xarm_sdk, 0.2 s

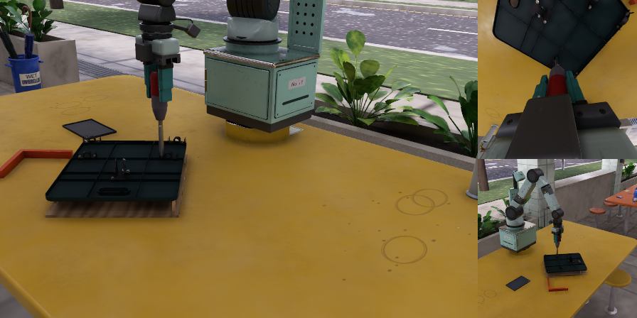R 392 41 198, 0 0 -100, -3 -100 0, 35. Camera 1030 854 479, -69 -61 -39, -67 74 2
arm.set_servo_cartesian([391.7, 40.9, 198.3, 179.8, -0.3, -1.7])
arm.set_gripper_position(320)

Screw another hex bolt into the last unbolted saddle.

arm.set_servo_cartesian([391.1, 39.2, 198.8, 179.8, -0.1, -1.7])
arm.set_gripper_position(230)
